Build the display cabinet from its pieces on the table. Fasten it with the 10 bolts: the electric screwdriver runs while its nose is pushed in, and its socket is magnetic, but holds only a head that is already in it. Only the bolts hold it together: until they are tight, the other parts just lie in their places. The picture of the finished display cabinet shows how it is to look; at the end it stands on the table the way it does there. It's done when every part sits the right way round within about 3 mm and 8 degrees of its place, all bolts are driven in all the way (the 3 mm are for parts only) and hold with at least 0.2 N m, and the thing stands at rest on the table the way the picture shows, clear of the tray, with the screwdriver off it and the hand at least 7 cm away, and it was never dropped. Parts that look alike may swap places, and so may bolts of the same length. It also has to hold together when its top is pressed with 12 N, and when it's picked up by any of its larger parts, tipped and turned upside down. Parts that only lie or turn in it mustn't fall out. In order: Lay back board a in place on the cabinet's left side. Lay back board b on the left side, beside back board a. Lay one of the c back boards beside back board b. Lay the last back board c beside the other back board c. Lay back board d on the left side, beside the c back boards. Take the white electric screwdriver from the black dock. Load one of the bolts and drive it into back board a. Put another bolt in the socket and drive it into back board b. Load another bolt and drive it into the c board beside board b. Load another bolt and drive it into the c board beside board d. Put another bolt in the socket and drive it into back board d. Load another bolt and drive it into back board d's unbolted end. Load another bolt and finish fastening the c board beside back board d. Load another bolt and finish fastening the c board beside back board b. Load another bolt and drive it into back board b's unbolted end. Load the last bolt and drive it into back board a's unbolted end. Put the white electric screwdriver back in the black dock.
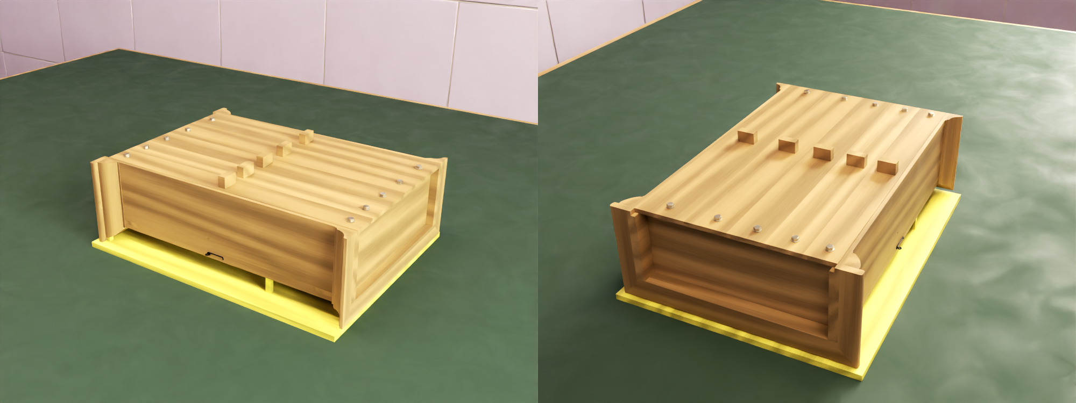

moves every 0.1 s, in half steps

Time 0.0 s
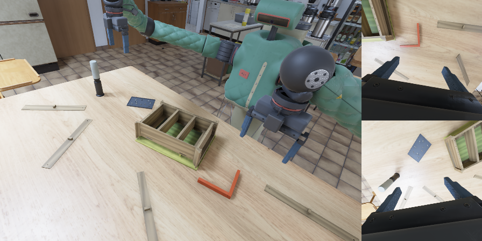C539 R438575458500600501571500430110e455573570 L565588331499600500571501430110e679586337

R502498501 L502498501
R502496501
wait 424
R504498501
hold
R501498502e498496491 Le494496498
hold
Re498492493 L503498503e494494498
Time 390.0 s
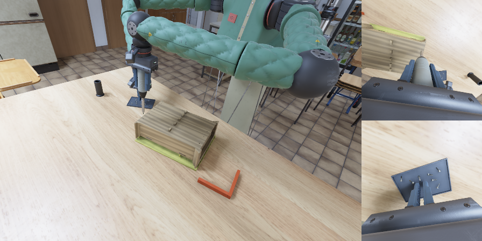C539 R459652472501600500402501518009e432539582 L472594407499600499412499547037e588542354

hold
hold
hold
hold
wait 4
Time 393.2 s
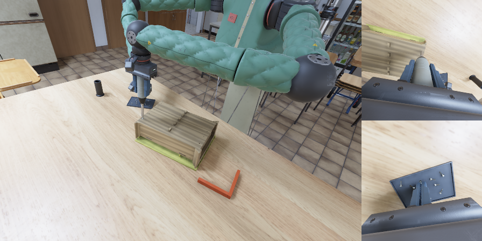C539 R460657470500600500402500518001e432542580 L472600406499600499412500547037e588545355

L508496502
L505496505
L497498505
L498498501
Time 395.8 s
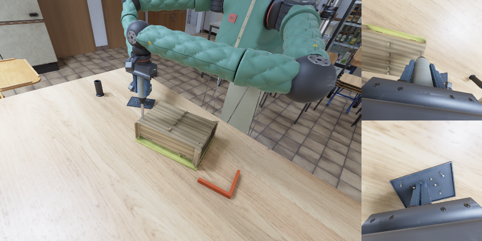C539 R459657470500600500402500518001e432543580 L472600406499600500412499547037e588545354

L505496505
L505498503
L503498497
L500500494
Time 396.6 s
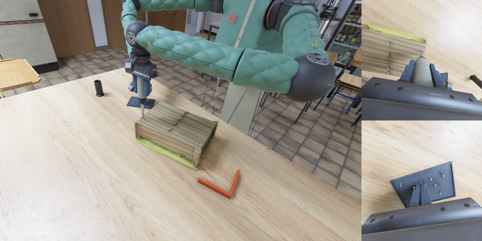C539 R460657470500600500402500518001e432543580 L472601406500600500412500547037e588545355

L502494494
L497494497
L498494506
L502494509
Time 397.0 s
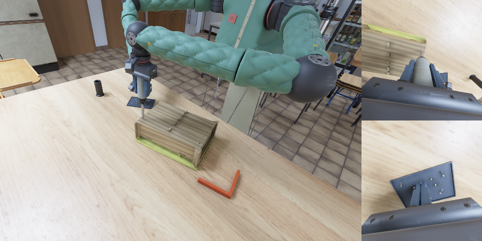C539 R460657470500600500402500518001e432543580 L472601406499600500412499547037e588545354

L506496502498500501500
L505496495
L497496497
L496496501
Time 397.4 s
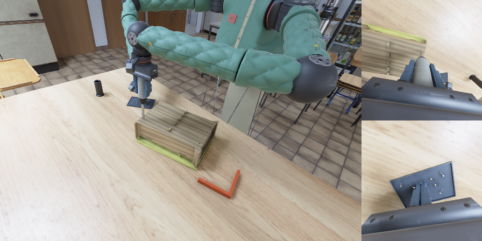C539 R460657470500600500402500518001e432543580 L472601406499600500412499547037e588545354

L502496507
L507494506
L504494499
L502494494
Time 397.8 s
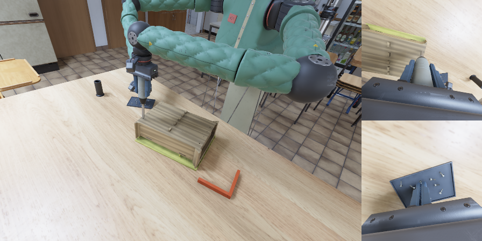C539 R460657470500600500402500518001e432543580 L472601406499600499412499547037e588545354

L500496500
L499496504
hold
hold
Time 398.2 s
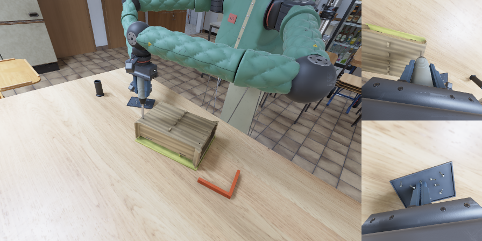C539 R460657470500600500402500518001e432543580 L472601406499600500412500547037e588545354

hold
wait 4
R501496502 L502496501
R501486502 L501500502
R502472501 L499502502
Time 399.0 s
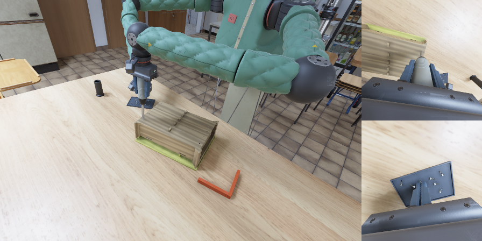C539 R459655470500600500402500518001e432542580 L472602406499600500412500547037e588546354

R500460500494494500500 L499502502
R499452502487488501500 L499504502
R497450497473476501500
R496452491460464502500 L499506502
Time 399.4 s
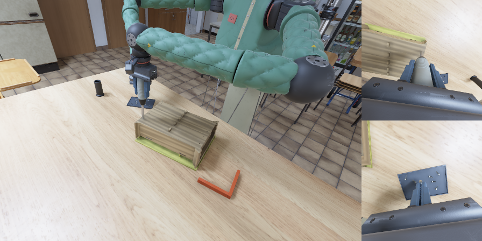C539 R459646470500599488400500507001e432539589 L472602406500600499412500547037e587546355

R498454493453458498500e507504585
R498454493452456493500 L501506502e493506504
R498456493453458490500
R498456491454458488500
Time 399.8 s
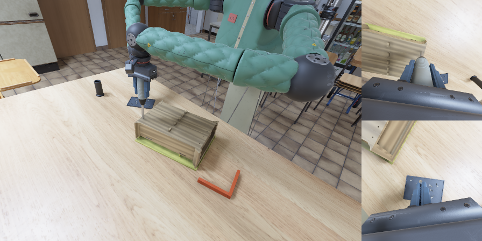C539 R459635468515587454404501471001e434537607 L472602406500600499412500547037e587545355

R498468493459462485500e518552558
R493466494463466484500
R495466497465466483500
R497464497464464478500
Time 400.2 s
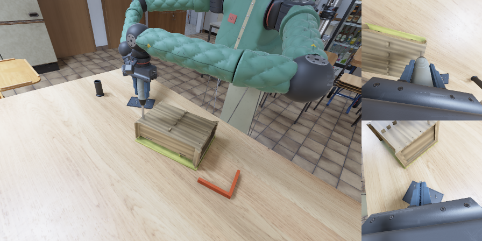C539 R457628467540569439416501446001e438548620 L472603406500600499412501547037e587546355

R499462498465462474500
R509460496466462470500
R519456493466460466500
R530462487469460467500e515592452
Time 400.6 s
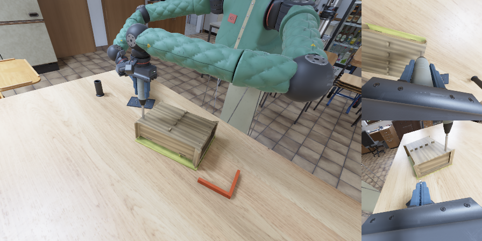C539 R458619467570541441435500424001e443565620 L472603406500600499412501547037e587546355

R537474485475464469500
R539484486482472473500
R539488487487478478500
R534494488493486486500
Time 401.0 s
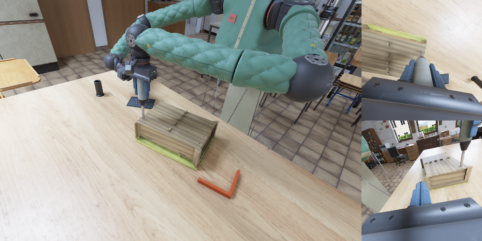C539 R466617464586520453452500412001e445578611 L472603406501600499412501547037e587546355

R525496490497494495500
R514498493
hold
hold
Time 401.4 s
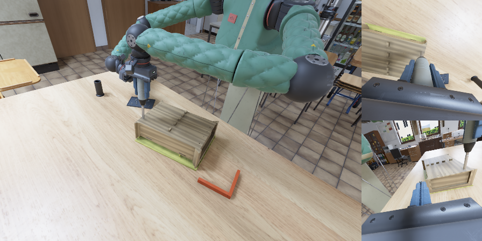C539 R468616463587519454453500412001e445580609 L472603406500600499412501547037e587546355

hold
hold
hold
hold
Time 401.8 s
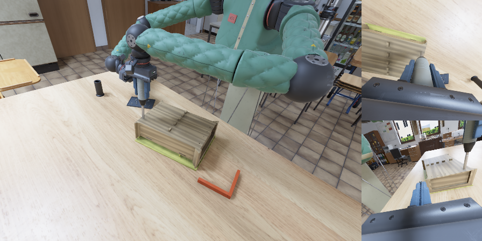C539 R468617463587519454453500412001e445580609 L472603406500600499412501547037e587546355

hold
L502504501
L502506501
L502508499
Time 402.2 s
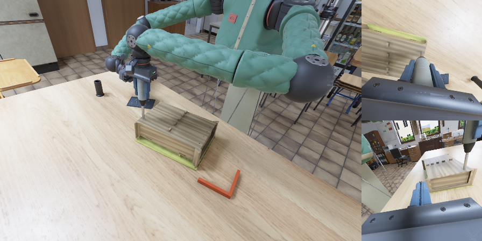C539 R468617463587519454453500412001e445580609 L472603406500600499412500547037e587546355

hold
L501506498
hold
hold
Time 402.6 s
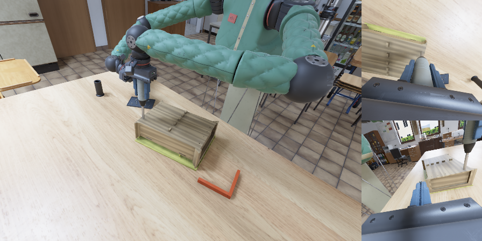C539 R468617463587519454453500412001e445580609 L472603406500600500412500547037e587546355

hold
hold
hold
hold
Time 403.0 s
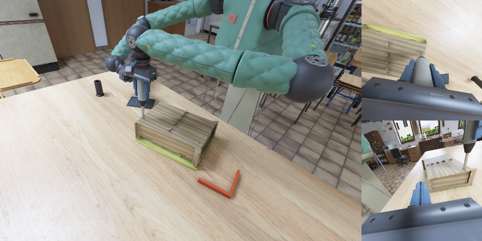C539 R468617463587519454453500412001e445580609 L472603406500600500412500547037e587546355

hold
L500506500
hold
hold
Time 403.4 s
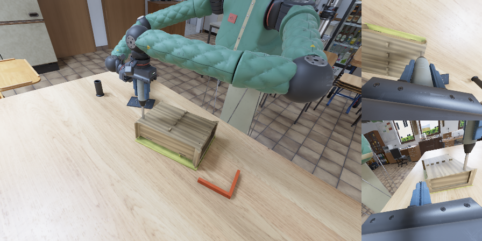C539 R468617463587519454453500412001e445580609 L472604406501600500412501547037e587546355

hold
hold
hold
hold
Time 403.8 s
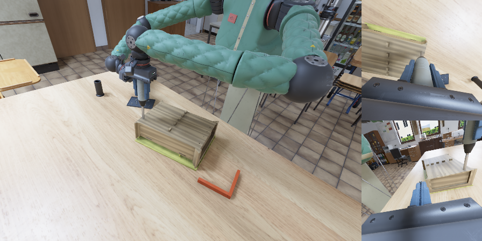C539 R468617463587519454453500412001e445580609 L472604406501600500412501547037e587546355

hold
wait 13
L502496501
L502486501
L500470500
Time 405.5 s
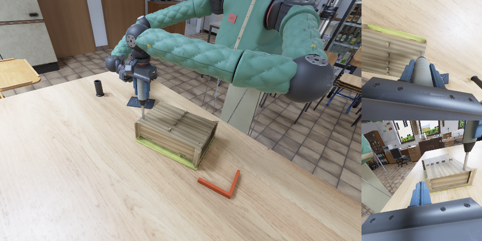C539 R468617463587519454453500412001e445580609 L472603406500600500412501547037e587546355

L499448502
L501428513
L501422527
L495432548e459474514
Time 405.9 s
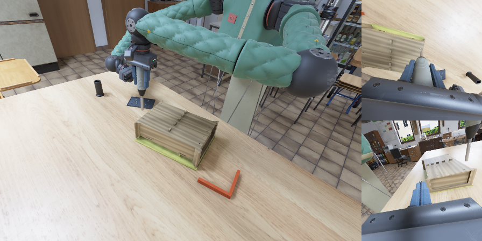C539 R468616463587519454453500412001e445580609 L471590409499600499412499547037e586541355

L490450570
L492468583
L497478588
L499476591e443496526
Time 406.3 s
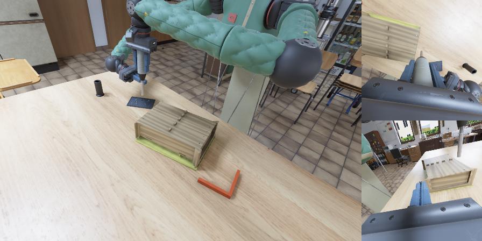C539 R468617463587519454453500412001e445579609 L469583426499600499412500547037e576538359

L498474586
L497476582
L497478580
L495480575
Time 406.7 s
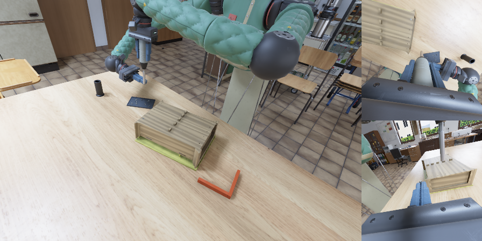C539 R468616463587519454453500412001e445580609 L468579443499600499412500547037e565536365

L492482568e448496532
Re498504485 L497486559
L500488548
L503492536
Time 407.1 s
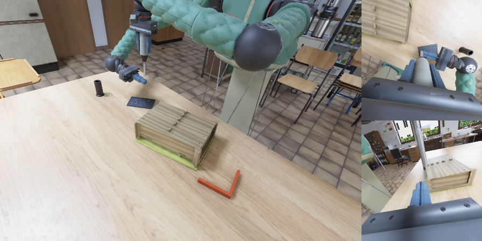C539 R468616463587519454453500412001e445579609 L467576457499600499412500547037e556533370

L504502524
L501500511
hold
hold
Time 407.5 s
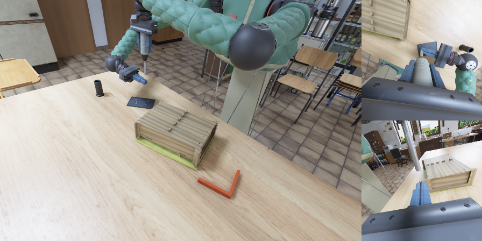C539 R468617463587519454453500412001e445580609 L466577462499600499412499547037e554534372

hold
hold
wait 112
L499498496507486496500
L493500486517468490500
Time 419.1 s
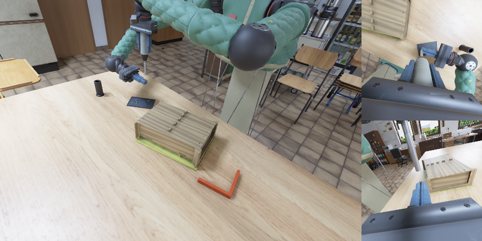C539 R468617463587519454453500412001e445580609 L466577461500600501410500543037e554535372

L490506477523454483500
L487512470524446479500
L489520472522448479500
L490524477518454480500
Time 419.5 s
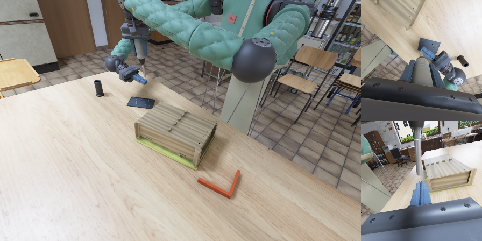C539 R468617463587519454453500412001e445580609 L463581456511597521401509508037e558544370

L495520488510470486500
L499514498
R504494501 L502506501
R504496501 L504500501
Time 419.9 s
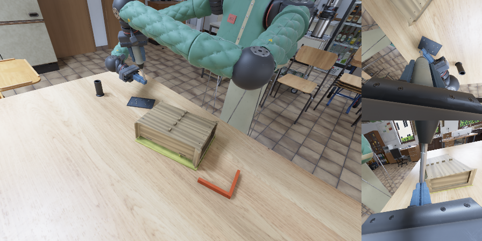C539 R468617463587519454453500412001e445579610 L461585454514595527401516495037e559548370

L505498503
L509498506495500503500
L514494516485500509500
L518492527476500514500e481472507
